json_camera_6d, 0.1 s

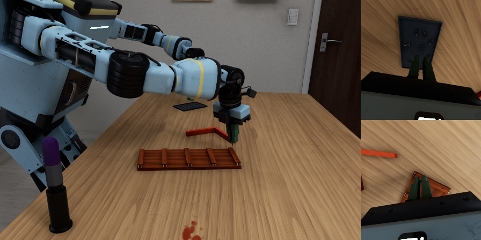R 172 59 990, 14 88 45, 67 24 -70, 6. L 51 -110 1504, -9 96 27, 48 28 -83, 11. Base. Camera 431, 1 -95 -32
{"right": {"position": [0.172, 0.059, 0.990], "rotation": [0.724, -0.401, 0.562, 0.675, 0.242, -0.697], "gripper": 0.006}, "left": {"position": [0.051, -0.110, 1.504], "rotation": [0.871, -0.054, 0.488, 0.482, 0.280, -0.830], "gripper": 0.011}, "base": [0.000, 0.000, 0.000]}

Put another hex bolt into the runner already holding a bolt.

{"right": {"position": [0.172, 0.059, 0.989], "rotation": [0.724, -0.401, 0.561, 0.674, 0.242, -0.698], "gripper": 0.000}, "left": {"position": [0.051, -0.102, 1.510], "rotation": [0.872, -0.062, 0.485, 0.481, 0.286, -0.829], "gripper": 0.011}, "base": [0.000, 0.000, 0.000]}
